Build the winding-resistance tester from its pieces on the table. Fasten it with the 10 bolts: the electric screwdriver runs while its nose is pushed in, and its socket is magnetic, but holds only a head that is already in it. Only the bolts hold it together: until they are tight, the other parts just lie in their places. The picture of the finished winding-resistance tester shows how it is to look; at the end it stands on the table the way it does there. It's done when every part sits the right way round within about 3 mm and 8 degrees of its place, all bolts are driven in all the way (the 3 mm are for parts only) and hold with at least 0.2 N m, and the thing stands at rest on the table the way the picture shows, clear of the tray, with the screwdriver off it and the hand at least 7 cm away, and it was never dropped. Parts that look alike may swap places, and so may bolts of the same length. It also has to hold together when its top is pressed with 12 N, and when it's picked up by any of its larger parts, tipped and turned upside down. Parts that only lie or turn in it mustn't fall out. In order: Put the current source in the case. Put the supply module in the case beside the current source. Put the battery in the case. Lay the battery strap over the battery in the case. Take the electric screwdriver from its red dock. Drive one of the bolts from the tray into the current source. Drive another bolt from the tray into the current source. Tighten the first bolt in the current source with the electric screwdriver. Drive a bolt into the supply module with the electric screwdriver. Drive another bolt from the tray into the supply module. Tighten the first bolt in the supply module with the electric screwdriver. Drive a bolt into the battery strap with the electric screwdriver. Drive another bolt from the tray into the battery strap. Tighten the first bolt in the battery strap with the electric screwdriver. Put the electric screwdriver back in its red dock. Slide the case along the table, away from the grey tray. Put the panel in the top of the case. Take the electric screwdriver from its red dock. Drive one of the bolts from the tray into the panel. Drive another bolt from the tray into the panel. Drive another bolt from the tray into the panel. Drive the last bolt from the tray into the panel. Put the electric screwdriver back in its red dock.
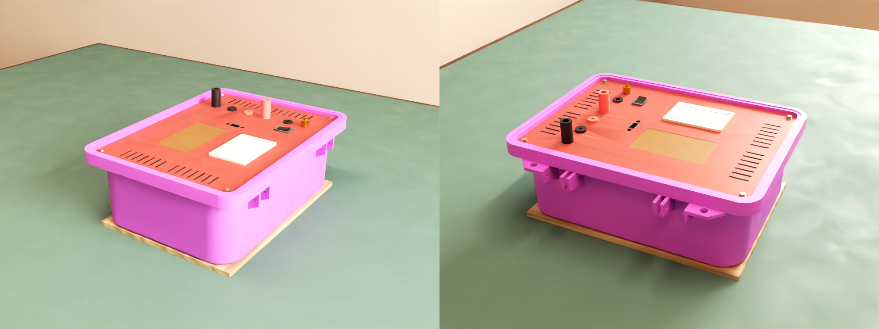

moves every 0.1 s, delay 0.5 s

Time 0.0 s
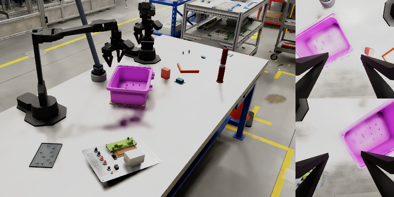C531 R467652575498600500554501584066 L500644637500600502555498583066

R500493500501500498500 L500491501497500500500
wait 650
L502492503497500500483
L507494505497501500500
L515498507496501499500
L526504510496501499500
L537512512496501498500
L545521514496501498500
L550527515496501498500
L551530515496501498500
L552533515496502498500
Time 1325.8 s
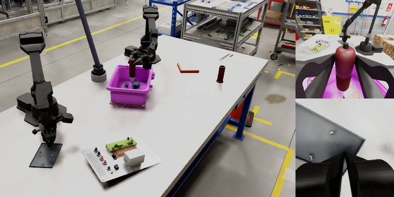C531 R403713487495600501448497585002 L483661595443528423420499560035

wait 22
L506492503
L506493503
L506494504
L506495504
L505496503
L505497503
hold
hold
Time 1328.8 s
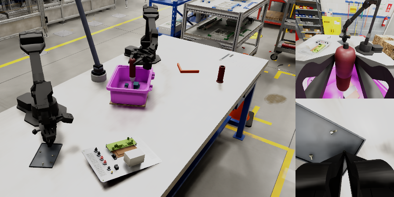C531 R403713487495600501448497585002 L483661595442527423420499560035

hold
hold
hold
hold
hold
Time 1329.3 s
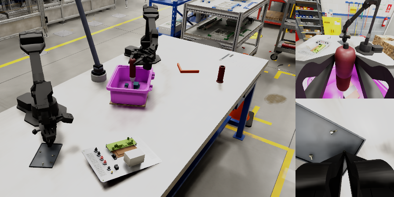C531 R403713487495600501448497585002 L483661596442527423420500560035

hold
hold
hold
hold
hold
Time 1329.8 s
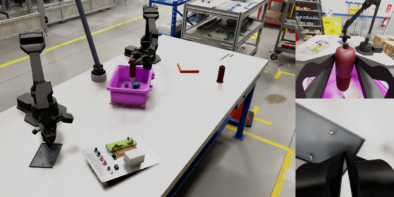C531 R403713487495600501448497585002 L483661596442527423420500560035

hold
hold
hold
hold
hold
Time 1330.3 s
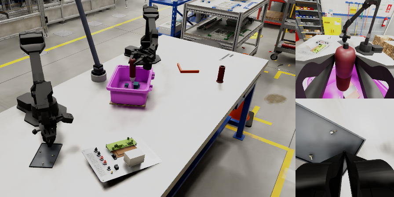C531 R403713487495600501448497585002 L483661596442527423420500560035

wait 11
L503494500
L501491498
L499489496
L496486494
L495486494
hold
hold
hold
hold
hold
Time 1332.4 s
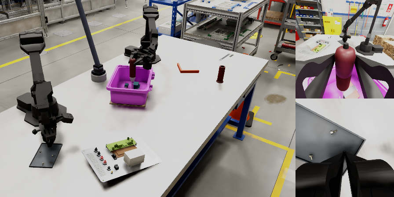C531 R403713487495600501448497585002 L483661595443528423419499559035

hold
hold
hold
hold
hold
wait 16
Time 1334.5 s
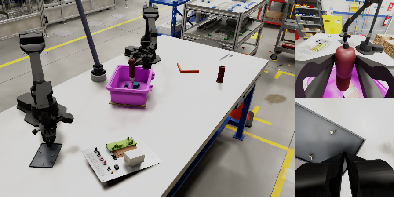C531 R403713487495600501448497585002 L483661595443529423419499559035

hold
hold
hold
hold
hold
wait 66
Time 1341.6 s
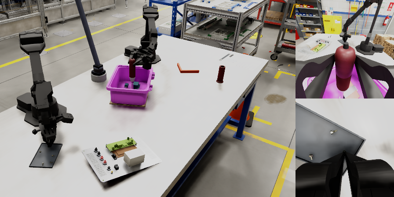C531 R403713487495600501448497585002 L483661594443529423419499559035

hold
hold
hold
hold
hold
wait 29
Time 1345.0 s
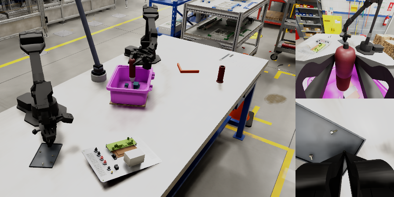C531 R403713487495600501448497585002 L483661594443529423419499559035

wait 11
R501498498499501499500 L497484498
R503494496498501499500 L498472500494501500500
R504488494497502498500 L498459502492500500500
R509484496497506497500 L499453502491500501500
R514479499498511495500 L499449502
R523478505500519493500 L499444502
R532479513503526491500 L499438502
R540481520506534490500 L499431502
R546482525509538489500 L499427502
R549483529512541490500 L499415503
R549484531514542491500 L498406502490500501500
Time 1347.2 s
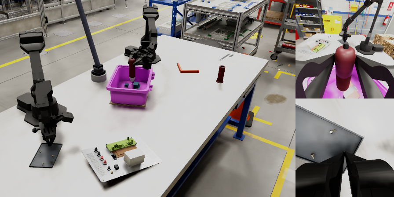C531 R404711487496600501453497588002 L483661595443529423419500559035

R548486534517541493500 L499408496487500502500
R548487536520541496500 L499418487484502505500
R548486538522540498500 L494434476479505509500
R547486539523539500500 L489455466476507514500
R546486541524538501500 L490478461476505516500
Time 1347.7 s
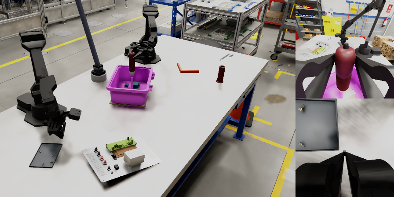C531 R417707496509599511497490599002 L483650594443528423419498559035

R544486542525537503500 L493491462478503517500
R543487544526536505500 L493495471482501515500
R541487547528535507500 L493495481487500512500
R540487549529533510500 L494487491490500509500
R538486551530532512500
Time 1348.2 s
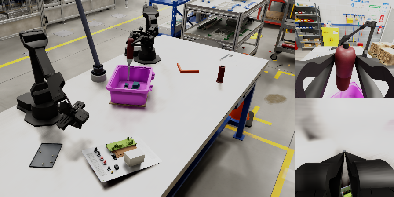C531 R435703510524593528551464578002 L481630587438512422422502562035

R536485552531530515500
R534484551531529516500
R533484552531527518500 L499469505
R531485551530525520500 L500467506
R528485550528522520500 L501466507494500501500
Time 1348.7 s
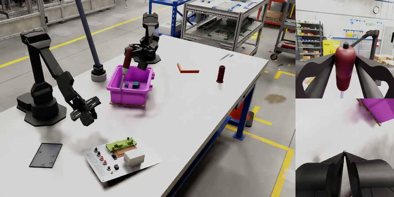C531 R450700527536582544583450525002 L479638575438490422422499563035

R525484546525519518500
R521480537519514513500
R518477528514510508500
R514479518
R511482510
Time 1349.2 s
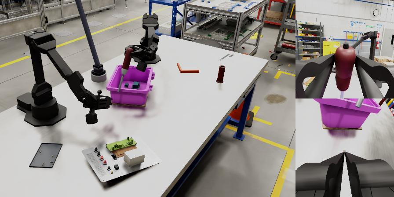C531 R462696547540568562592474470002 L479638575438488423422498563035

hold
R507486502500500497500
hold
hold
hold
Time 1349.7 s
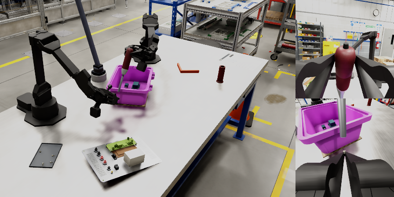C531 R469692561540558571586503449002 L479638575438488423422498563035

hold
R504489501
hold
hold
hold
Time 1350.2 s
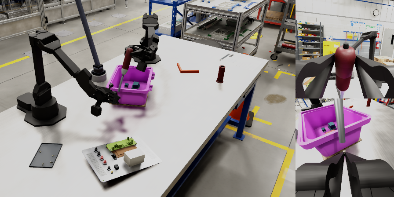C531 R470691561540558571586504449002 L479638575438488423422498563035

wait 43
R504489501 L501467506
R505486502 L500469506
R505482504 L500472506495500501500
R506478505 L499475505
R507477506 L499477505496501501500
hold
R506484503
L499477505
hold
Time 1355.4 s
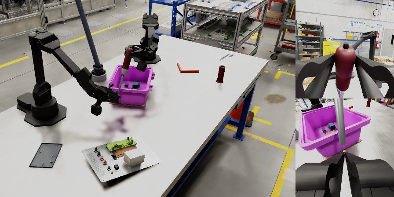C531 R470690562540558571585505448002 L479638575438488422422498563035

hold
hold
hold
hold
hold
R504488501
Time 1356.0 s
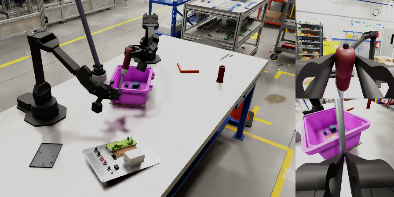C531 R471687563540558571586504449002 L478638575438488423422498563035

R504488500
hold
hold
R504489499
hold
hold
hold
hold
hold
hold
hold
R504489500
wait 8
R504490501
R502492503
R501493504
R500493505
hold
hold
hold
hold
hold
hold
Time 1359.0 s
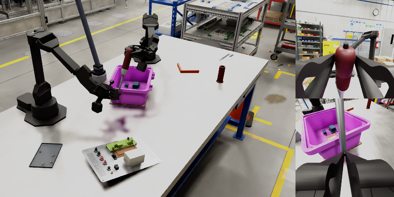C531 R471687563540558571586504449002 L478638575438488423422498563035

hold
hold
R502489502
R503487501
R504484501
R505481501
R507479500
R508478500
R508478500
L498477504496500500500
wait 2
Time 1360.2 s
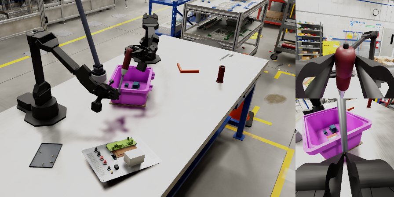C531 R470687563539559571586505449002 L478638575438488423422498563035

hold
hold
hold
hold
hold
hold
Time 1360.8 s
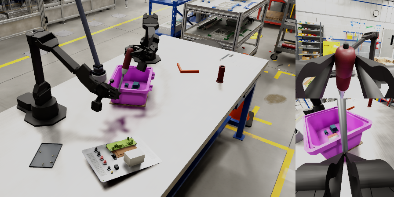C531 R470686563538559571586506449002 L479638575438487423422497563035

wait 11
R507482501
R506486500
R505490500
R503495499
R502498499
hold
hold
L497477505
hold
hold
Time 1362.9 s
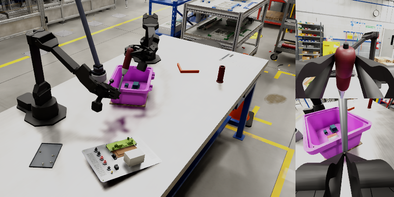C531 R471686563539559571586503450002 L479638575438488423422498563035

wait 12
R502498499
R501500498
R500501497
R500501497
hold
hold
hold
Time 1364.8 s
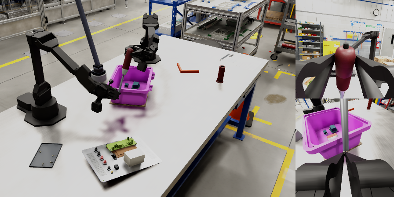C531 R470687563540558571586502449002 L479638575438488422422498563035

hold
hold
hold
hold
hold
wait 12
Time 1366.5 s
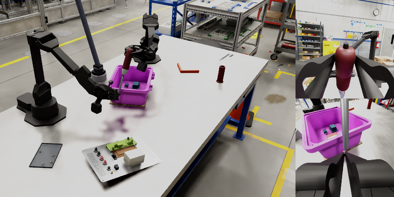C531 R470688563540558571586502449002 L479638575438488422422498563035

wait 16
R505495500 L498476505
R509494503 L499476505
R511493504
hold
hold
R506493501
hold
hold
hold
hold
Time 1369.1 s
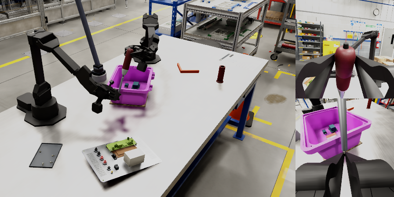C531 R471688563540558571586503449002 L479639575438488422422498563035

hold
R505491500
R505489499
R505488499
R505487499
R506485499
R506483500
R506481501
R507480501
R507478502
R507477503
